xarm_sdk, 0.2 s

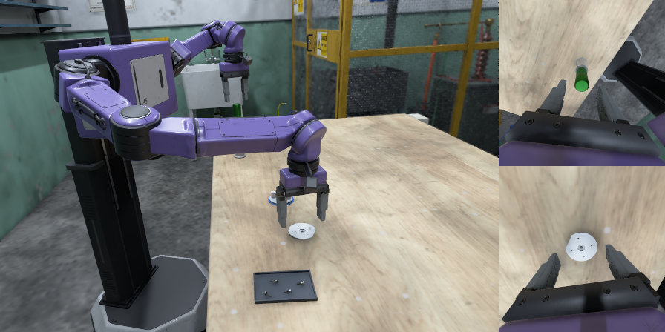R 617 -267 42, -2 3 -100, -89 -45 0, 86. L 334 213 227, 0 0 -100, -80 -60 0, 58. Camera 683 -969 469, -24 89 -38, 97 24 -5
right.set_servo_cartesian([616.9, -266.7, 42.5, 179.9, 2.0, -63.5])
right.set_gripper_position(776)
left.set_servo_cartesian([334.3, 212.7, 226.7, 179.8, -0.1, -53.3])
left.set_gripper_position(521)

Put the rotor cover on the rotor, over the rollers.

right.set_servo_cartesian([617.8, -269.0, 35.0, 180.3, 0.7, -62.8])
left.set_servo_cartesian([334.2, 212.7, 226.9, 179.8, -0.1, -53.3])
